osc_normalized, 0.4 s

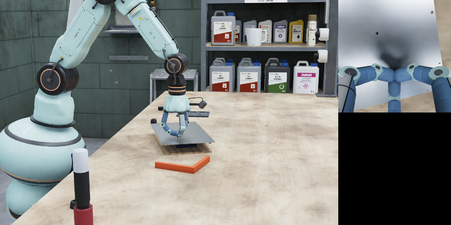R 412 -44 809, 0 -1 -100, -49 -87 1, 0, tips 0 -8 132, 7 4 132, -7 4 131. Base. Camera 687 -1643 1244, -18 96 -21, 98 18 -1

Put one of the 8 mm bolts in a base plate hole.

[-0.006, -0.001, -0.012, 0.000, 0.000, 0.000, 1.00, 0.000, 0.000, 0.000, 0.000, 0.000, 0.000, 0.006, -0.004, 0.004, 0.000, 0.000, 0.000]
